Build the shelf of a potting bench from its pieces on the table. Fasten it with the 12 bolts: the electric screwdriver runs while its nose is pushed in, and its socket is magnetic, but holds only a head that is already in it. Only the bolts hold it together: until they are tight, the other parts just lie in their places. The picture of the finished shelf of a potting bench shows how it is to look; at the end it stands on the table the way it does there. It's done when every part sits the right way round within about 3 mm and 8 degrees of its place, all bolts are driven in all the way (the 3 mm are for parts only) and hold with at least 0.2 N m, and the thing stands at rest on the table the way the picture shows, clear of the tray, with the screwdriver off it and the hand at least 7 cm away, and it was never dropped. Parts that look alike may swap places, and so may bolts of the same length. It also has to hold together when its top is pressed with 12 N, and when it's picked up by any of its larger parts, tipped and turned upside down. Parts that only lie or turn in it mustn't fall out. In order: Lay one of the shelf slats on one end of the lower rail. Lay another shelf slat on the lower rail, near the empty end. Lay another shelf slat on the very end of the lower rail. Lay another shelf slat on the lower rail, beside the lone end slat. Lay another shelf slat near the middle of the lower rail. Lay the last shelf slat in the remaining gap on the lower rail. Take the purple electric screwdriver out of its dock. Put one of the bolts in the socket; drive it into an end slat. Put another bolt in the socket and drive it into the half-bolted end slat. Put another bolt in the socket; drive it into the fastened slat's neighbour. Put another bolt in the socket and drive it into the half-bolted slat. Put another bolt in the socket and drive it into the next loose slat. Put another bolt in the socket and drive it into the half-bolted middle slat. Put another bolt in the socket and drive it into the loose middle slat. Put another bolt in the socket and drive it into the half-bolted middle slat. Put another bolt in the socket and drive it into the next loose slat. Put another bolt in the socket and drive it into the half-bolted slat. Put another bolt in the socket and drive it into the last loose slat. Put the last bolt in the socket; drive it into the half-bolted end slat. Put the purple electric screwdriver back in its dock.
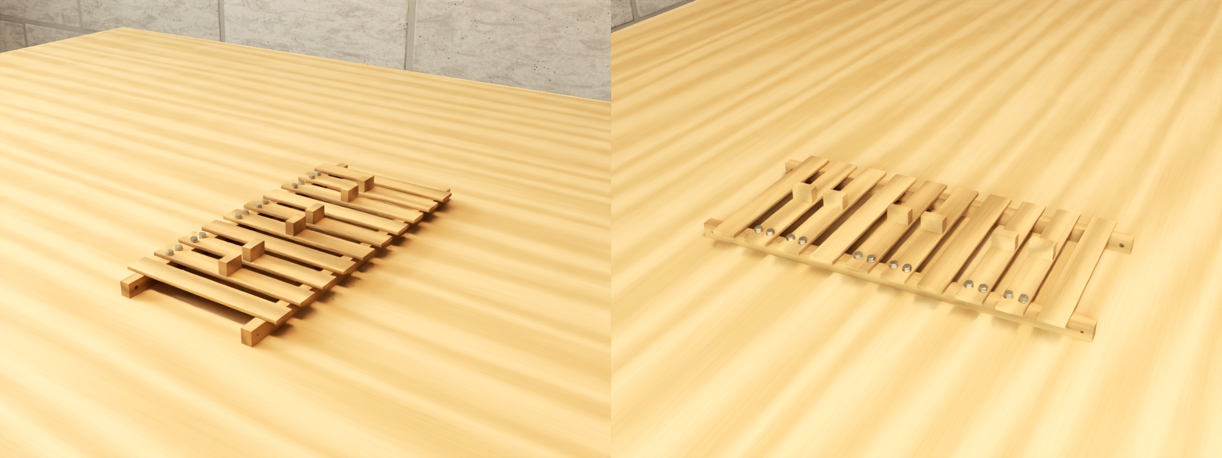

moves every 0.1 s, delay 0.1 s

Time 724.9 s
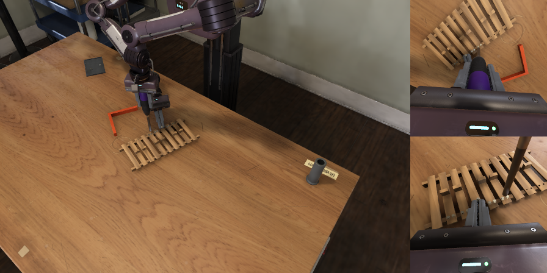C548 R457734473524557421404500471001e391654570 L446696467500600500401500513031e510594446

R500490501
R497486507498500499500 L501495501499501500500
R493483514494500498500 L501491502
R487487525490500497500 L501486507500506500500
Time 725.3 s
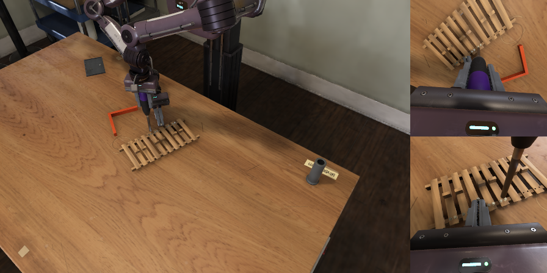C548 R456730474524556421404500471001e390652572 L446696466500600500401500514031e510593446

R482492534487500496500 L501484512500513500500e498487505
R481495534486500496500 L500483518500521500500
R483498529487500496500 L500485524500527500500
R487500522489500497500 L500487526500531500500
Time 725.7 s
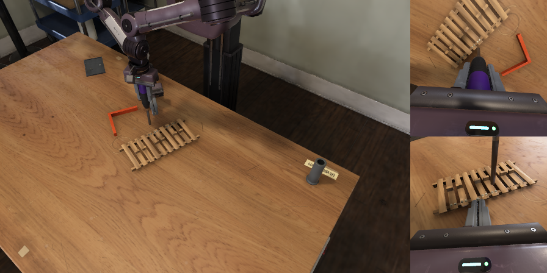C548 R449725487527541413404500471001e388649586 L446689471500600500405500533031e510588448

R490500516491500498500 L500488525500532500500
R495500507495500498500 L501488525500532500500e492486512
R500500499498500499500 L501489526501531500500
R503500496 L501491524501528500500
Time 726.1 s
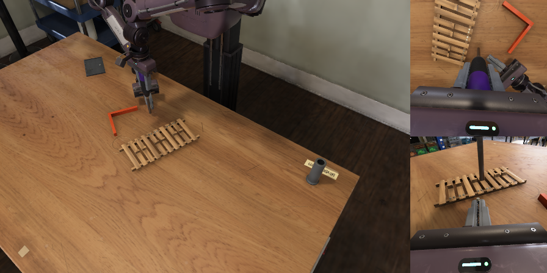C548 R444725494528528408404500471001e389650592 L446684483500600500432500573031e506582453

L501494521500524500500
R501500500 L501498516500519500500
L501502511500514500500
L501504507500509501500
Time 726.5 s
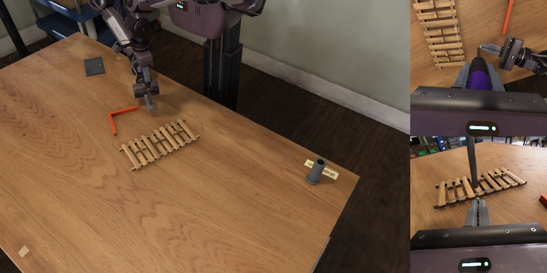C548 R445725493528527408404500471001e389650591 L446682492500600500463500593031e503579457

L501505503
L502503500e498500502
Re499499496
L502498500500500500500
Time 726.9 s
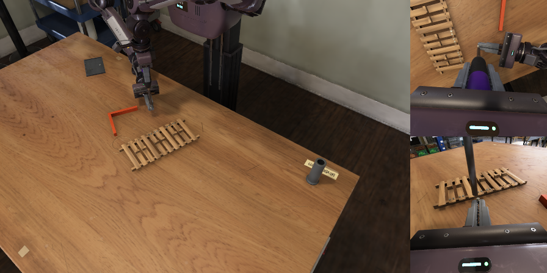C548 R445726493528528408404500471001e389650591 L446685493500600500471500596031e502579458

L501498501
hold
hold
hold
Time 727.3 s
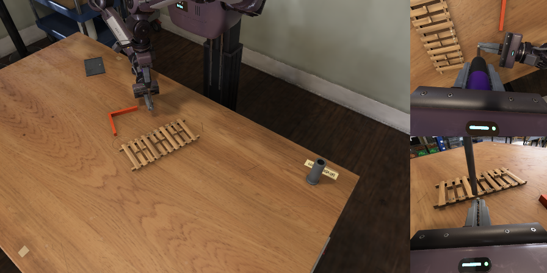C548 R445726493528528408404500471001e389650590 L445684494500600500471500596031e502579458

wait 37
L501499500
L500501499
L499503498
R501499500 L499504499
L500503500
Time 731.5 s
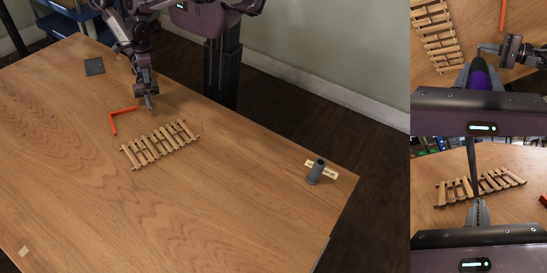C548 R445726493528528408404500471001e389650590 L445685493500600500471500596031e501580458

L501502500
L502502500
L502501500
L502500500
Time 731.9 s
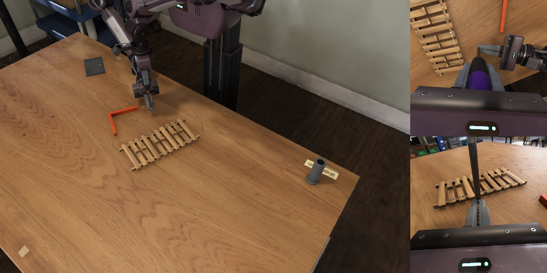C548 R445726493528528408404500471001e389650590 L445687493500600500471500596031e500581458

L502500500
hold
hold
hold
R501498500499500500500
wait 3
L502500501500493500500
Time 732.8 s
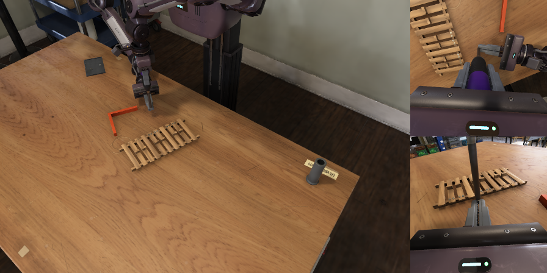C548 R445726493528528408404500471001e389650590 L445687493499600500471500596031e500581458

L502500501500480500500
L502500500500467500500
L502500500500457500500
L502499499500451500500e500513494
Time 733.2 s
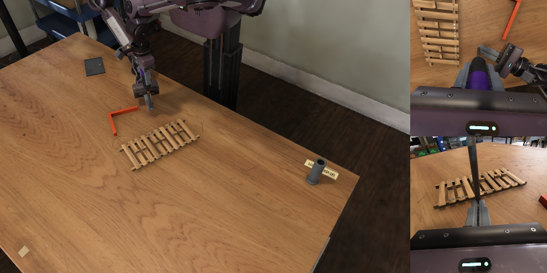C548 R445725493528527408404500471001e389650590 L445688493499600500438500578031e500583456

L502499499501450500500
L502499500501453500500
L503499501500458500500e499509497
L502499501500467500500
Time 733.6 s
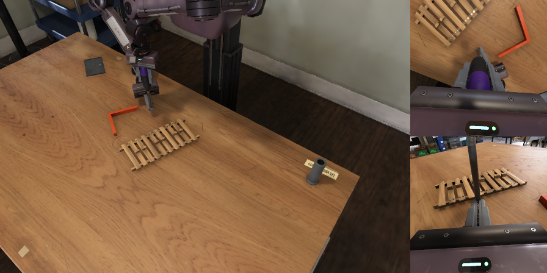C548 R445725493528527408404500471001e389650591 L445688493499600500402499517031e501589453

L502499500500478500500
L502499500
L502499500500504500500
L502499501500509499500
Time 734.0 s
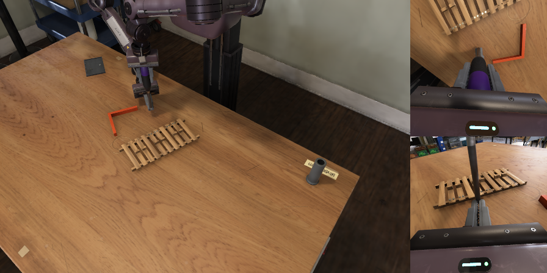C548 R445725493528527408404500471001e389650590 L445688493499600500400499491031e501591452

hold
R501499501
L502498500500500500500
hold
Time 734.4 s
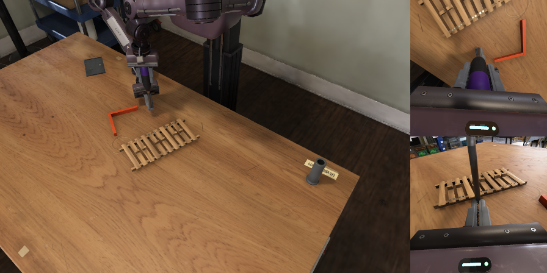C548 R445725493528527408404500471001e389650591 L445688493500600500400500498031e501591453

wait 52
R501499500500500500514
R501500500500500500507
hold
L502499500500500499500
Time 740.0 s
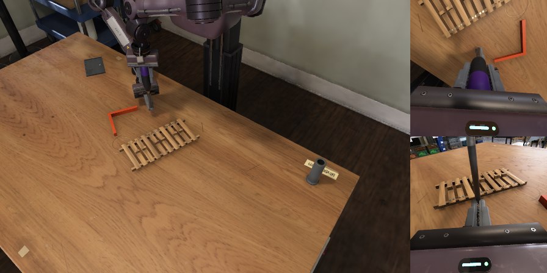C548 R445725493528527408404500471001e389650591 L445688493499600500400499498031e501591452

hold
hold
L501498501
R501499501
R501499503
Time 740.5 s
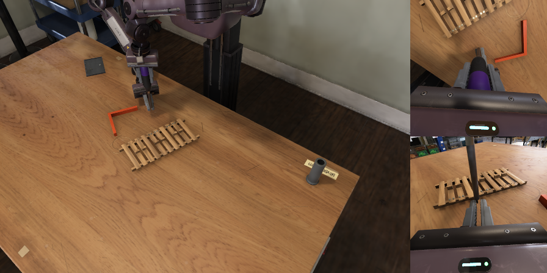C548 R445726493528527408404500471007e389650591 L445688493500600500400500498031e501591453

R499499507
R498500511
R496500517 L501497500
R494500524500500500493 L501493498
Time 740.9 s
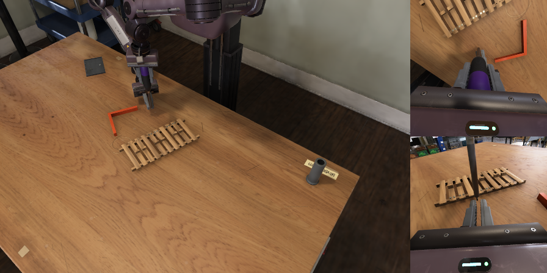C548 R444726496528527408404500471007e389649592 L445688493500600500400500498031e501591453

R488499531504501496500 L499492491500501501500
R482499536510504490500 L496494482500503501500
R477500536515507485500 L492497472500504500500
R475500534518509482500 L489500463500505500500
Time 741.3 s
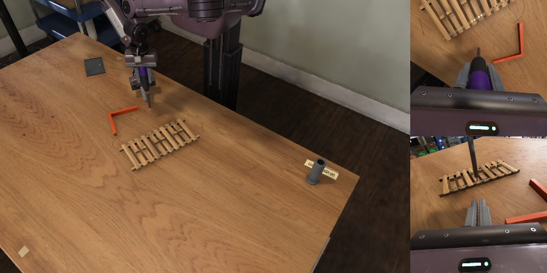C548 R438726509528532409404509474000e388642602 L444685489500600500400500500031e503590452

R473500531520511481500 L487502458500505501500e502499499
R474500530520512480500 L487503458500505500500
R474500530520513481500 L488503462499505500500
R473500531520514482500 L490505468499504501500
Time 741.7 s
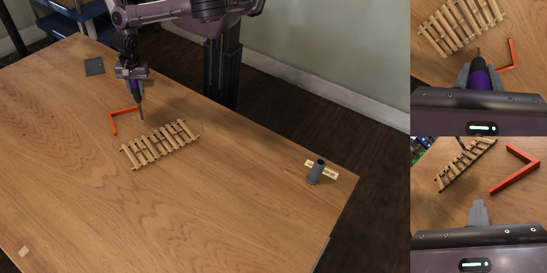C548 R427726523526549417409542497000e389627616 L437687471500600500400500508031e504589451

R472499530520516482500 L492505474499503501500
R473500530520517483500 L495506480500503500500
R473500530520519484500 L498507488
R472500531520520485500 L500506495
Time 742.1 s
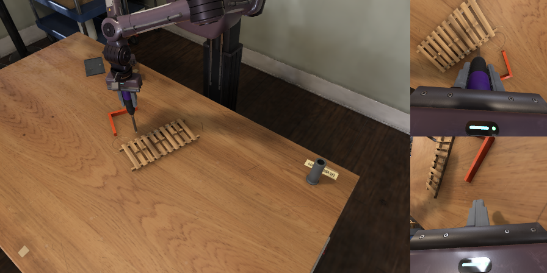C548 R414726537523566428427561532000e395616628 L433690459500600500401500513031e502592451

R473499531519520486500 L501503499
R473499531519521487500
R472499531519523488500
R472500531519523490500e508497508
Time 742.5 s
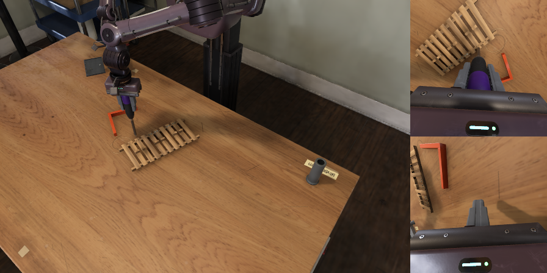C548 R402726551519580443458559569000e401609634 L432692458500600500401500514031e501593451

R473500530518524491500
R473499530518525492500
R473499531517525493500
R472499530517526494500
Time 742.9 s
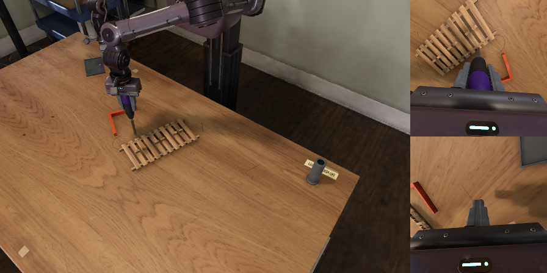C548 R389726565514591461496540592000e405607637 L432692458500600500401500514031e501593451

R473499530517527496500
R473499531517527497500
R475500530515525499500
R478501525512522500500
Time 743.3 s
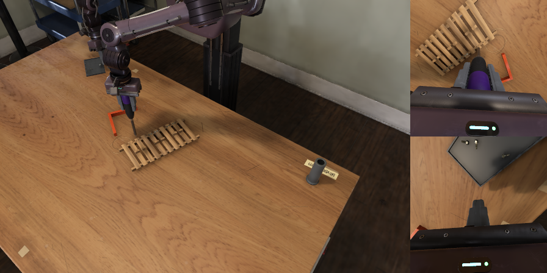C548 R377726579509598480537515592000e404607637 L432692458500600500401500514031e501593451

R482502520510518500500
R487504515508514501500
R492505511505509501500
R497506505503504500500
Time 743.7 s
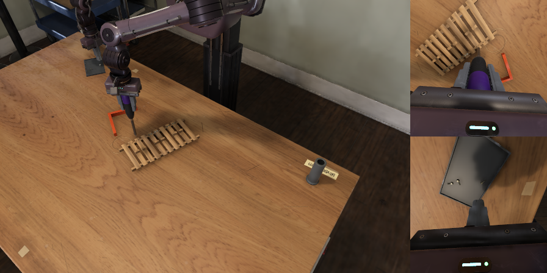C548 R368727588505600493562502579000e402608635 L432692458500600500401500514031e502593451

R500504502
hold
R502500501500500501500
R502499500
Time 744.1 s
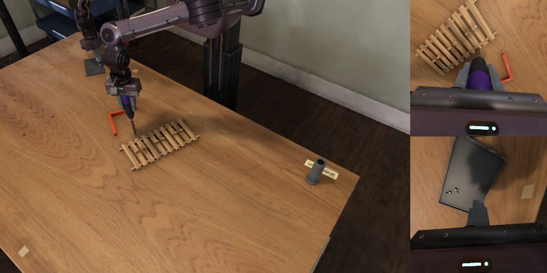C548 R367729589506600496565500576000e400609634 L432692458500600500401500514031e502593451

hold
hold
hold
hold
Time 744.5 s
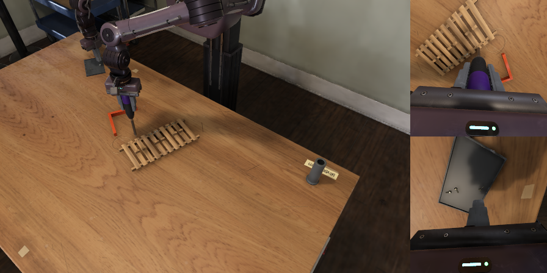C548 R367729589505600496565500576000e401609634 L432692458500600500401500514031e502593451

hold
hold
hold
hold
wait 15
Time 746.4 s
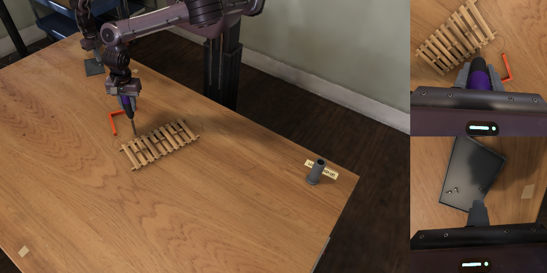C548 R367729589505600496565500576000e401609634 L432692458500600500401500514031e502593451

hold
hold
hold
hold
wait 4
